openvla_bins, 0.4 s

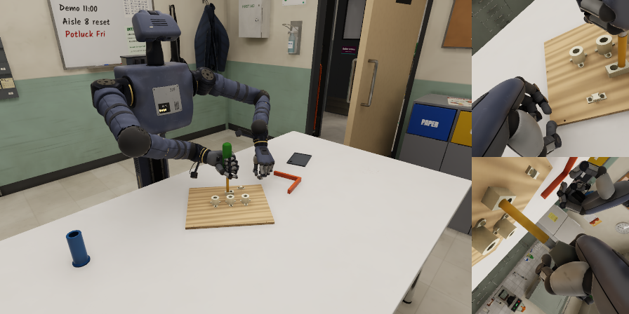R -2 64 1065, 49 42 -76, 85 -7 52, 0, tips 36 63 103, 20 34 72, 5 33 72, -9 28 69, -21 28 68. L 93 90 1230, -16 92 35, -33 -38 86, 3, tips 17 -34 107, 18 -61 108, 7 -44 74, -10 -40 66, -21 -39 60. Camera 624, 0 -91 -41

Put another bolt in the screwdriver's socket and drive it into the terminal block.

128 129 129 128 128 128 0 128 128 128 128 128 128 128 127 128 128 128 128 128 128 128 128 128 128 128 128 128 8 128 128 128 128 128 128 128 128 128 128 128 128 128 128 128
